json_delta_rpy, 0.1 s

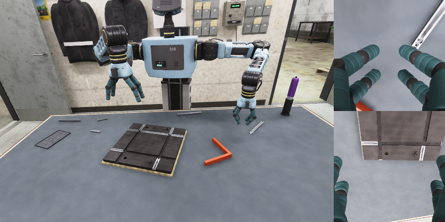R 555 -59 288, 0 0 -100, 0 100 0, 112, tips 19 -66 131, 19 66 131, -19 66 131, -19 -66 131. L 292 435 74, -1 -1 -100, 6 100 -1, 23, tips 19 19 131, 19 -20 131, -19 -20 131, -19 20 131. Base. Camera 1133 282 548, -85 -25 -46, -26 96 -5

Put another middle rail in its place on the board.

{"left": {"position": {"x": -11.0, "y": 16.1, "z": -4.2}, "rotation": {"roll": -0.1, "pitch": -0.2, "yaw": -5.1}, "grip": 0.20}}
